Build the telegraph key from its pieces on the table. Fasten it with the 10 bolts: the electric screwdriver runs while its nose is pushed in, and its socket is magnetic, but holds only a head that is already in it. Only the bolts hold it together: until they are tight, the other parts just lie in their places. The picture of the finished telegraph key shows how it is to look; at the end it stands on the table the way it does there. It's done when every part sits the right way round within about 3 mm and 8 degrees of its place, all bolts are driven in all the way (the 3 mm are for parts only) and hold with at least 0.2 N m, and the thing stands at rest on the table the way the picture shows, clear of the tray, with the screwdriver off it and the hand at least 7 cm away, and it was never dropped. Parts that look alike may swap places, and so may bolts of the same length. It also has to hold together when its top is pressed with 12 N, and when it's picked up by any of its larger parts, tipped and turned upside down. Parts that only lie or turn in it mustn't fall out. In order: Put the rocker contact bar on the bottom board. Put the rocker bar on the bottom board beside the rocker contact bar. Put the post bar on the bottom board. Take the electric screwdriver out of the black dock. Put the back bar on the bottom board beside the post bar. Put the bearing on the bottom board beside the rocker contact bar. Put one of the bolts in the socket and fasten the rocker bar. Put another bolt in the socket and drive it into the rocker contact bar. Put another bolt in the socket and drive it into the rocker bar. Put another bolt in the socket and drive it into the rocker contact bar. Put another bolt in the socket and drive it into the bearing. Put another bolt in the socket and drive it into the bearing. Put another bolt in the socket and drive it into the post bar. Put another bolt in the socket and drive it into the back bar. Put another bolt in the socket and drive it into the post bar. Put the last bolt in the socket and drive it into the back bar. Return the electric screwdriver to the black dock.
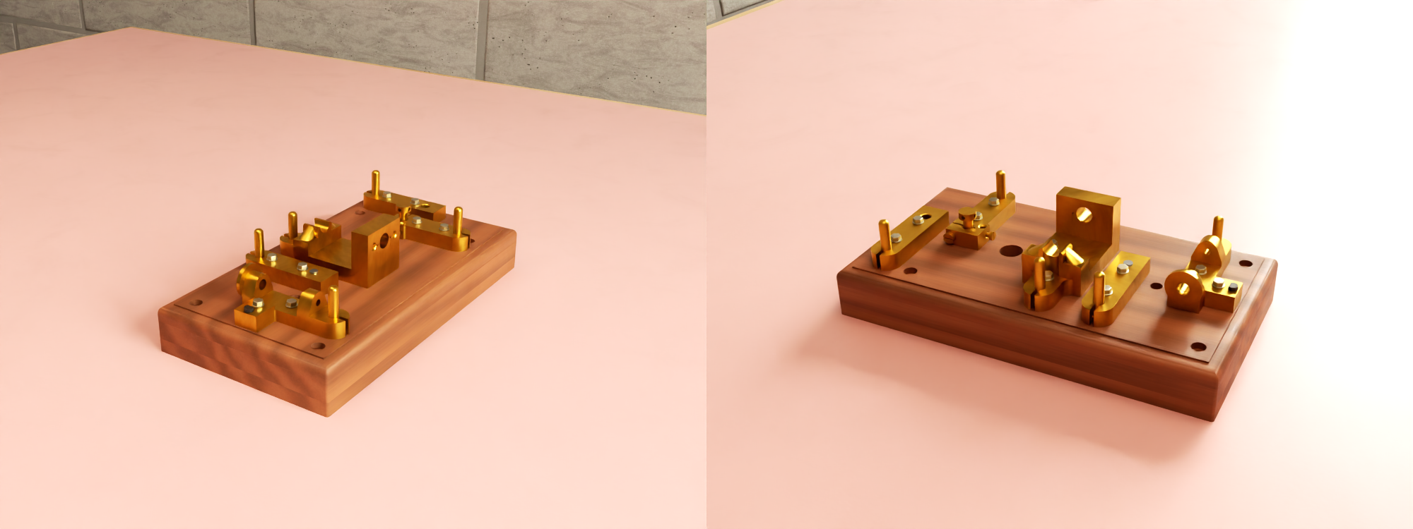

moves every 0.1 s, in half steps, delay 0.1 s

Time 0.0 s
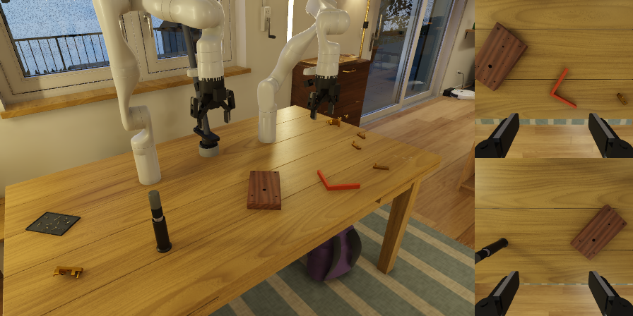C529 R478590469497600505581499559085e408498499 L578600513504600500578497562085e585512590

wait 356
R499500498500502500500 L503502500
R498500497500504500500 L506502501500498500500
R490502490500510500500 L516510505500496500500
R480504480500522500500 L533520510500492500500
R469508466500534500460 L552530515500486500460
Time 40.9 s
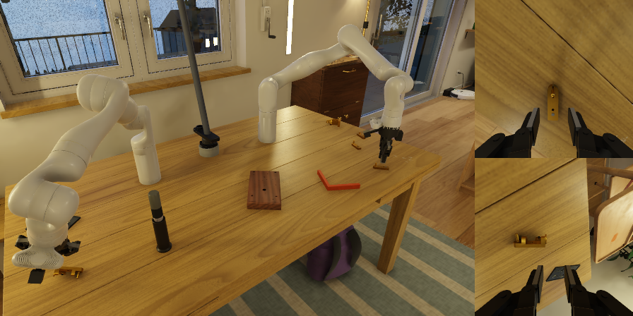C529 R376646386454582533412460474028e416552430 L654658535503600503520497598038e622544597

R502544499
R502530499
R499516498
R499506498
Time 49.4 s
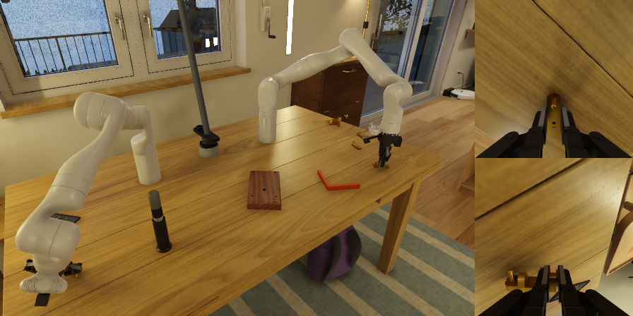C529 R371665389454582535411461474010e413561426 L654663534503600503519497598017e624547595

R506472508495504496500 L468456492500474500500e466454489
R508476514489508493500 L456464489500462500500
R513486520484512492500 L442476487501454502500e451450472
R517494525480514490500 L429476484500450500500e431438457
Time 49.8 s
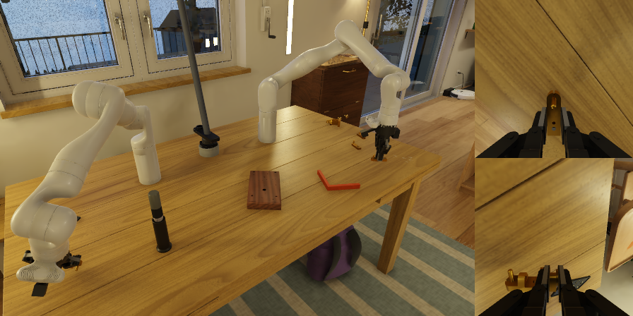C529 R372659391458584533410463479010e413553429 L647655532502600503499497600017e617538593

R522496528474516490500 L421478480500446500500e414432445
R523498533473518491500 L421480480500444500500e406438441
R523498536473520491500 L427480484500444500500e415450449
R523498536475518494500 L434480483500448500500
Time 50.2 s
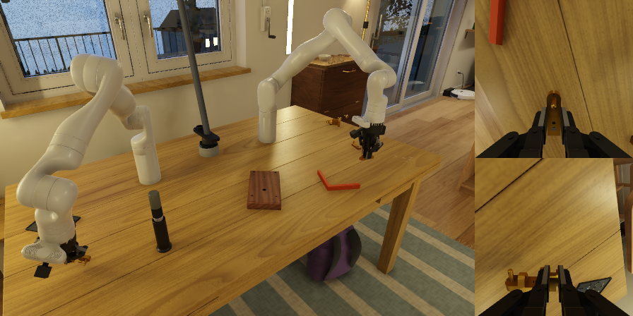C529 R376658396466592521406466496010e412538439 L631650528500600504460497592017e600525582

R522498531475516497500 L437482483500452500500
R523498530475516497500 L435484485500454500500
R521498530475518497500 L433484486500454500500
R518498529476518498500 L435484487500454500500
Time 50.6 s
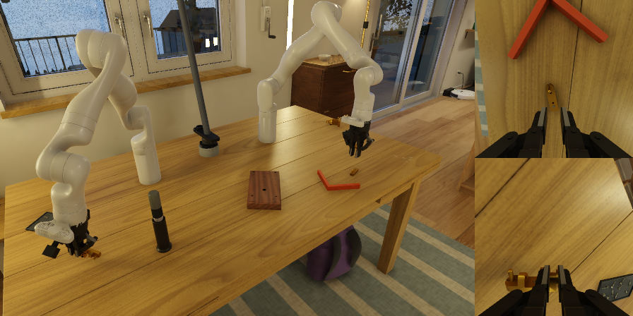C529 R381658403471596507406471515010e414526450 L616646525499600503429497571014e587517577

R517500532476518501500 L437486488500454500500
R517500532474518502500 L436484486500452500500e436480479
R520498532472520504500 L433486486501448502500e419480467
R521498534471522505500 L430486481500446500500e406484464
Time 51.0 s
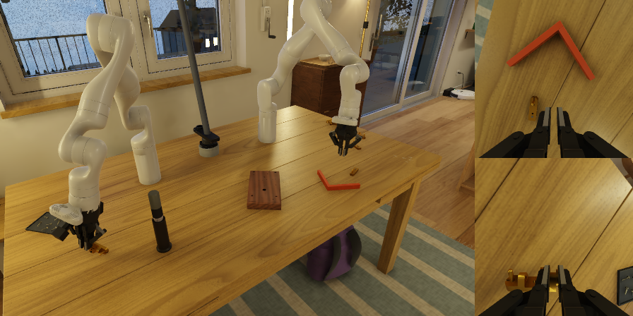C529 R384658409471596493409475533010e418518460 L602643522498600503409497541008e575513574

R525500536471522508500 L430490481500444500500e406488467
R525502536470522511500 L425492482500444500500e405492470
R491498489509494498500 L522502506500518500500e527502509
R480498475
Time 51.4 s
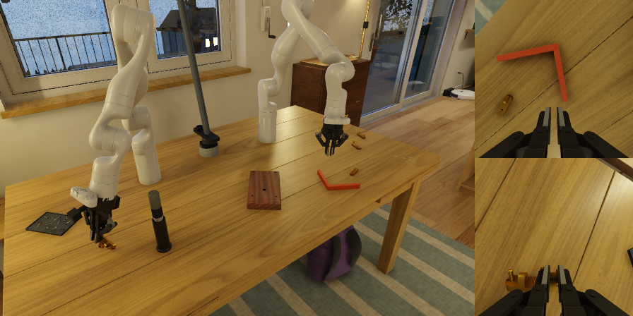C529 R389658417465591477417481552010e433515470 L586641517496600501400496500008e555510567

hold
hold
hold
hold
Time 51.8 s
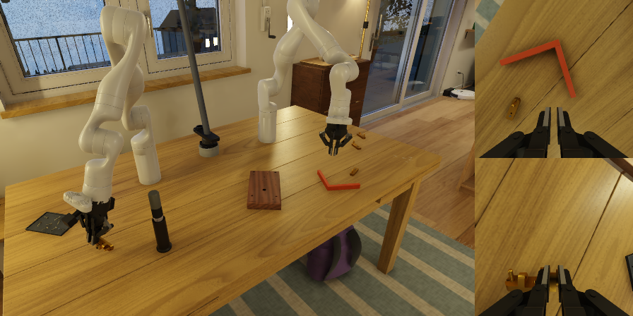C529 R387658414468594484413478545010e424515466 L593641519497600502402497519008e563511569

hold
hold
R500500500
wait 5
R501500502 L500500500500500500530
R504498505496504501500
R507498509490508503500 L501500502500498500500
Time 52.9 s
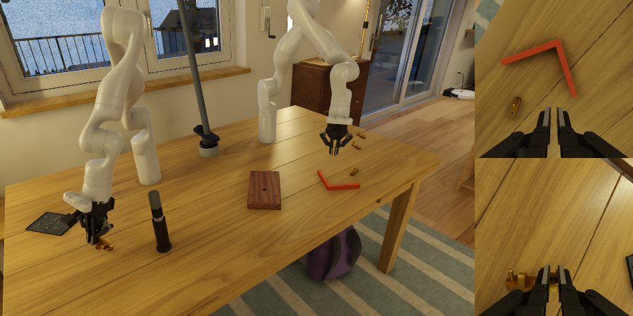C529 R387658413468593484413478545010e424515466 L593641519497600502402497519008e563511569

R512498516482514506500 L504500502
R516498523476518508500 L514498505500492500500
R518500529476520511500 L528496506500480500500
R516500531476520511500 L544496511500468500500
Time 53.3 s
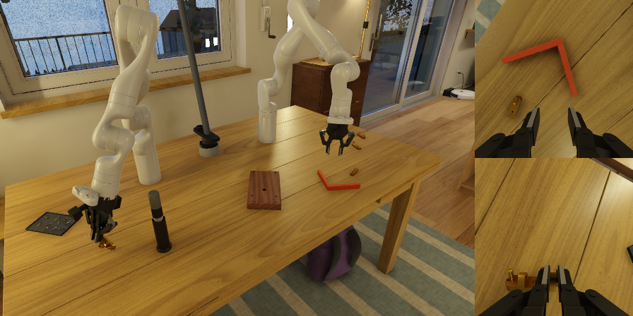C529 R389657417464590476419482555010e434516471 L594641519497600502401497516038e564511569

R515500529477520513500 L559496515500456500500
R513500530478520514500 L569498517500448500500
R515498529478522517500 L573502519502444499500
R516496531478522517500 L575504518502444499500
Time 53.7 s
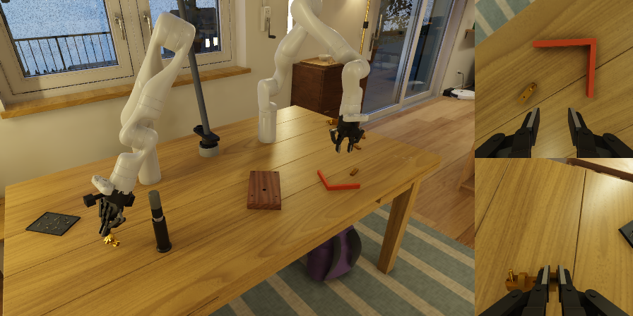C529 R392657423452582468430486570010e458523480 L606640522496600501401497485038e567512569

R518496529479522519500 L579500520500442500500
R516500531481522518500 L580502521500442500500
R518502529482522519500 L579508520500442500500
R516502531483522521500 L576516517500444500500
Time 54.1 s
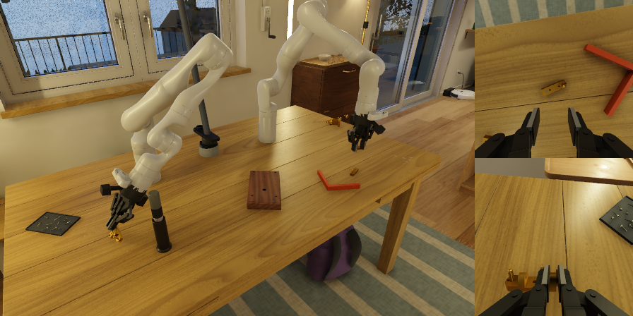C529 R395656430437569465444490582010e483541496 L623641525496600500417497445038e573516565

R517500532483524521500 L576516517500444500500
R516500533483524521500 L574518514500444500500
R519500531486522521500 L575518515500444500500
R515504526489520519500 L571522516500448500500
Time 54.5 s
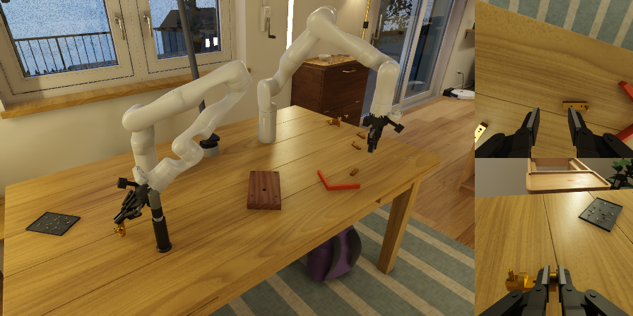C529 R398656437422554469460495592010e499566515 L640644528496600498447497415038e582524561

R510512520491518515500 L559526517500456500500
R504518515494514512500 L541534514500468500500
R502522509 L525542509500482497500
R499522506500504503500 L512542503500492497500
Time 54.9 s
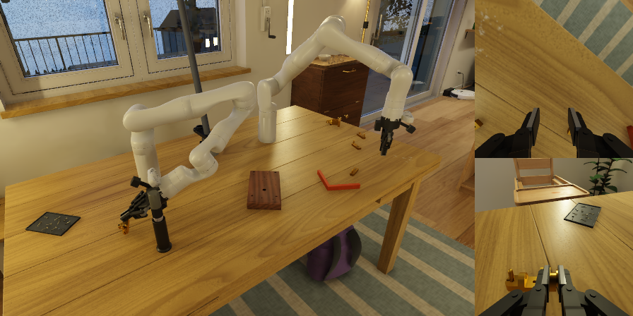C529 R401657442413542476472498596010e504585524 L653650531496600497478497403038e590532558

R500520503 L502536499
R500516503 L499526498
R498512501 L499514498
R500508500 L500506500
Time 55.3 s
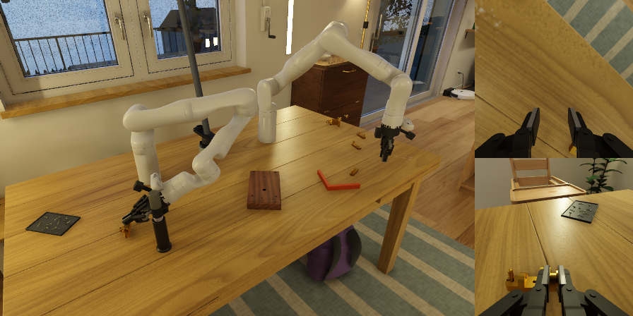C529 R401662443412541477474498597010e505590524 L654657532498600498481497402038e593536556

R502504499
R502502499
hold
hold
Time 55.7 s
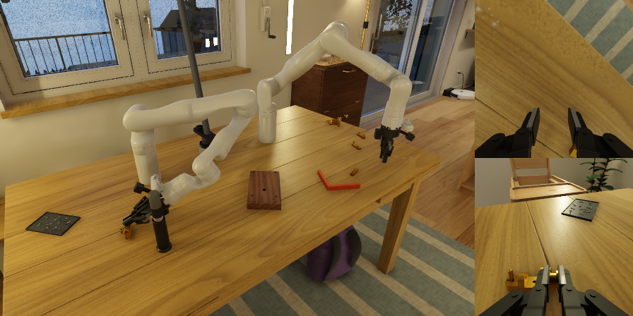C529 R401663443412541477474498597010e505591524 L654658532498600498481497402038e593536556

R502502499
hold
hold
hold
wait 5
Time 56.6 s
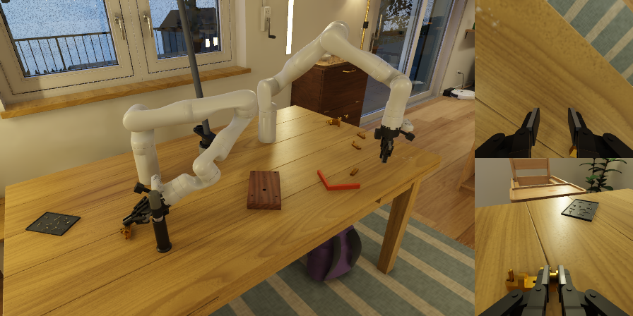C529 R401663443412541477474498597010e505592524 L654658532498600497481497402038e593536556

hold
hold
hold
hold
hold
hold
hold
hold
hold
hold
hold
hold
hold
hold
hold
hold
hold
hold
hold
hold
hold
hold
hold
hold
hold
hold
hold
hold
hold
hold
hold
hold
hold
hold
hold
hold
hold
hold
hold
hold
hold
hold
hold
hold
hold
hold
hold
hold
hold
hold
hold
hold
hold
hold
hold
hold
hold
hold
hold
hold
R500502500502500499500
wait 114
R500502500500500500518 L500498500
L500496500
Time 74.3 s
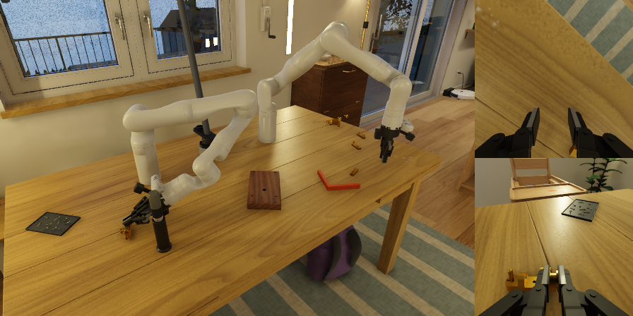C529 R401663443412541478474497597010e505591524 L654658532498600497481497402038e593536556

L500486500
R499498498 L499472498500502500500
R499490498 L495458496500508500500
R502478499 L491454495500516500500
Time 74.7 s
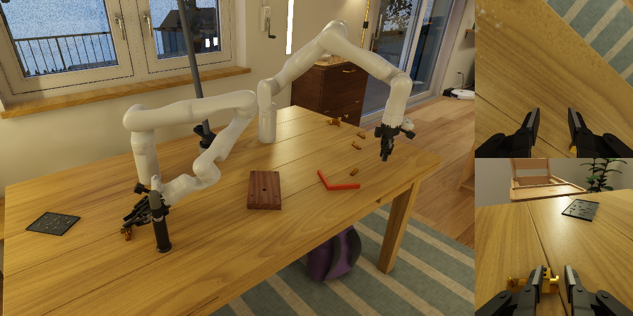C529 R401663443411541477474497597028e505592523 L654655532498600498481497402038e592534557

R500470500500500497500 L485462494500528500500
R500464500502498493500 L478478494501540502500
R498468501503500488510 L471492495501550502500
R501480502507500479500 L467500493500554500500
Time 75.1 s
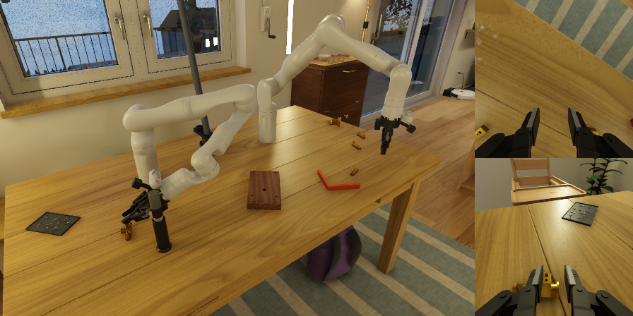C529 R401657442413543477474497596029e504584523 L651647531497600498461497408038e589529560

R501490502508500471500 L467500490500556500500e486484508
R503496500507500467500 L467500490500558500500
R503500500509500465500 L470500491500558500500
R503502500510500464500 L469498493500558500500
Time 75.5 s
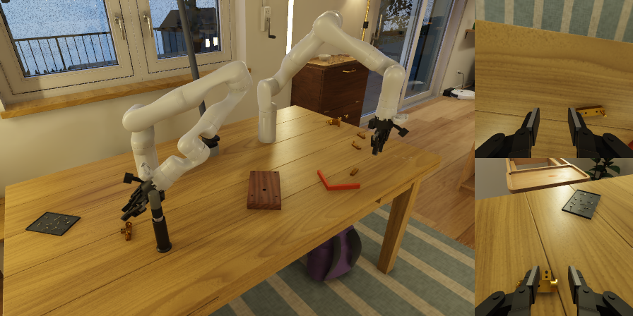C529 R401655442423561480473498596039e497561515 L643647529497600500427497432038e586526562

R504502502509500463500 L465500491500558500500
R504502502511500461500 L466498489500556500500
R504502502511500461500 L465500491501556502500
R504502502509500463500 L467500493500556500500
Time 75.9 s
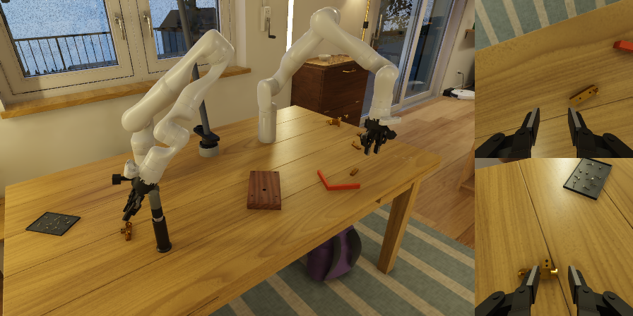C529 R402656443442580486473498596039e478534501 L636647528497600501405498469038e585523565

R504502502509500463500 L467498493498558501500
R504502499509500463500 L464500493498558501500
R503500500511500461500 L465500494500556500500
R504498502509498463500 L464500490500556500500
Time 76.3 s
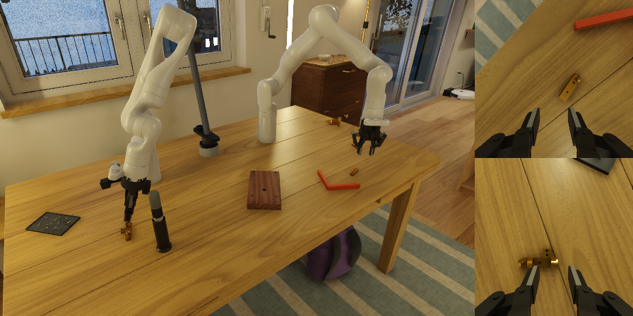C529 R403657443466594492472498596039e451515488 L629647527498600502401497512038e584520569

R503496500508492468500 L470504491500552500500
R503498500508480474500 L477514493500544500500
R502498499507468482500 L482526496501532502500
R502500499504456489500 L489536499500518500500
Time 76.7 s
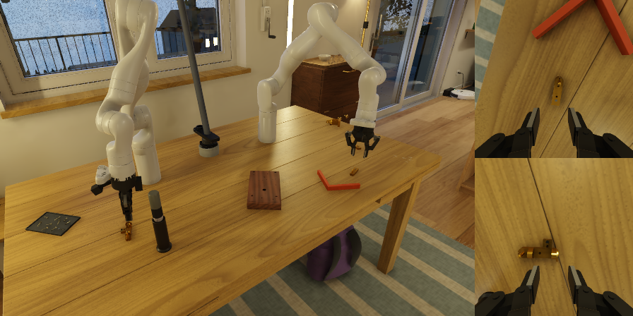C529 R403658443487599496467499594039e427508480 L623648526499600503411498546038e584519571

R500500500502448496500 L496540501500508500500
R500500500502444499500 L499536498e509516483
R500500500500442500500 L500528500
R500500500500442500500 L500516500
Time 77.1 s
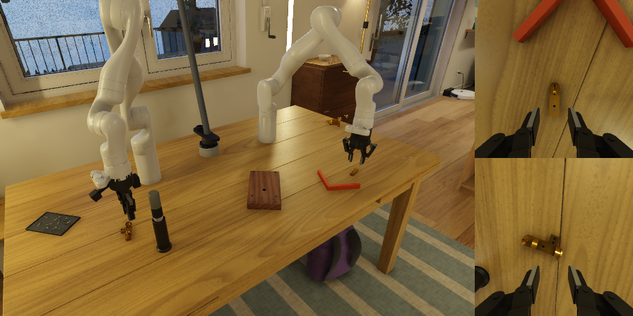C529 R404657442495600496433499574039e419507479 L621656526499600504418497557038e586522568

R500500503500442500500 L501506502
R500500500500444500500
R500500500502444499500
R499498498499444498500
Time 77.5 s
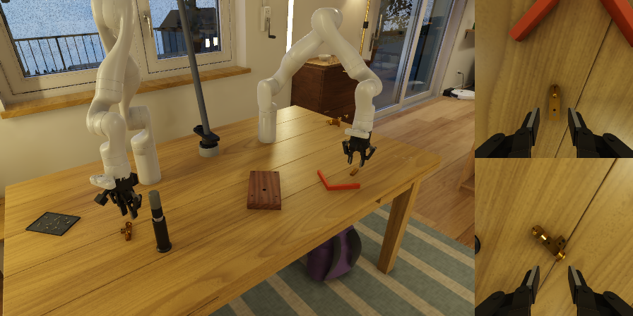C529 R405658443497600494408499539039e414506479 L621658526499600504417497556038e587523567

R499500498499444498500
R500500500500444500500
R501502492500448500500
R501506479500458500500
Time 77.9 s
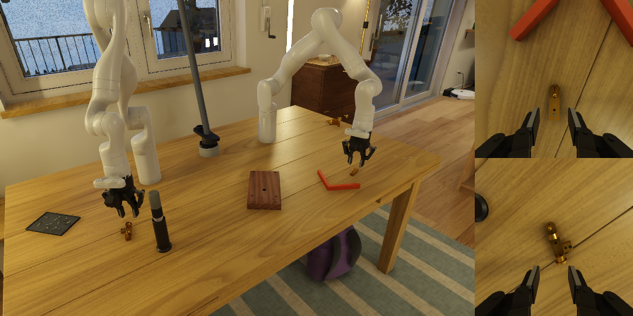C529 R406657442500600493400500497039e409506479 L621658526499600504417497556038e587523567

R500512464500470500500
R500514457500482500500
R501512462500492500500
R500508474
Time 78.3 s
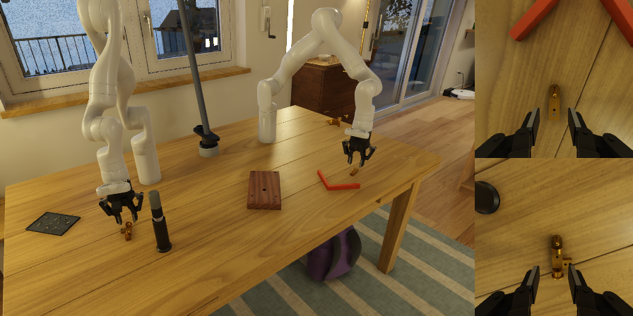C529 R407659436502600493404500473039e407508473 L621658526499600504417497556038e587523567

R500504487
R499502496500500500500
R499500498
hold
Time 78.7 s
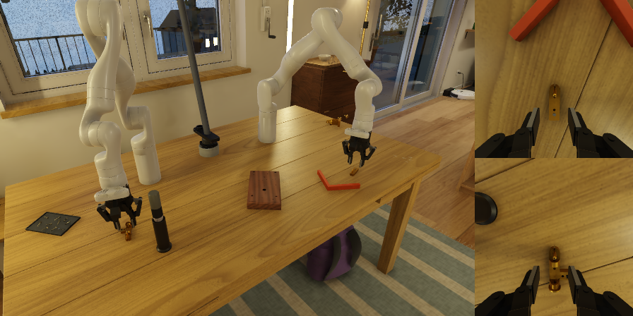C529 R407661433502600494404500472039e408510470 L621658526499600504417497556038e587523567

hold
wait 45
R500502500 L500502500500502500500
R500506500 L501508502
R500514500500498500500 L502516503500502500500
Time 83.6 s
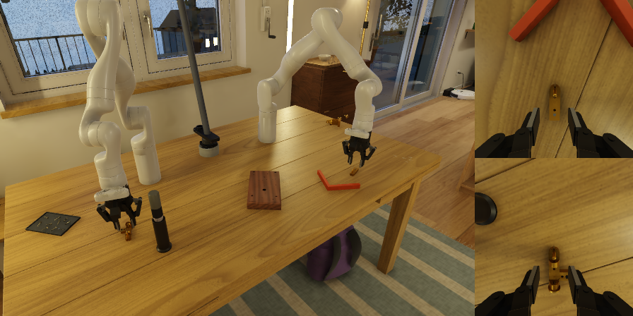C529 R407661432502600493404500472039e407510470 L621659526499600503418497557038e587523567

R500524500 L501524504500502500500
R500530500 L500530503500502500500
R500532500 L500530500500502500500
R500524500 L500524500
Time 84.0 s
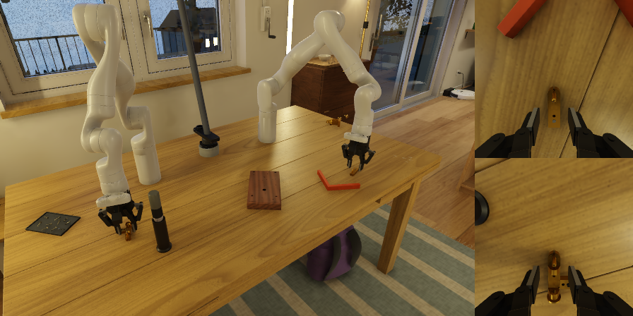C529 R407666432502600493404500471039e407512466 L621664526499600504419497558038e589525566

R500514500 L502514499
R500506500 L502506499
hold
hold
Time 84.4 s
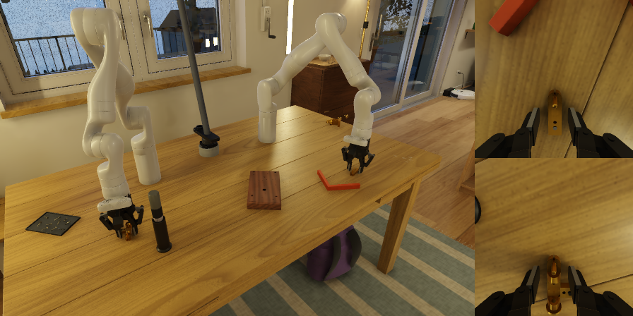C529 R407669432502600493404500471039e407515463 L621667526499600504419497558038e591527564

hold
R500498500500500500471 L500500500500500500471
hold
hold
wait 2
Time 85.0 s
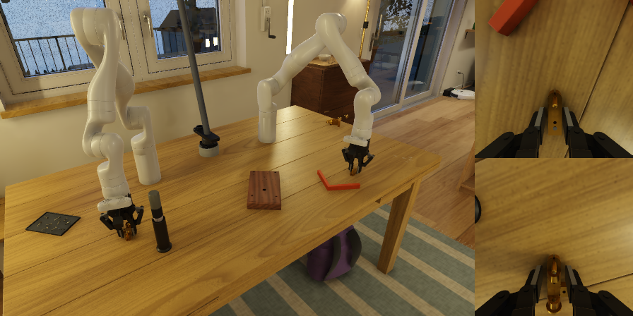C529 R407669432502600493404500471020e407514463 L621667526499600504419497558017e591527564

hold
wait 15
L500496500
L500490500
L497474500
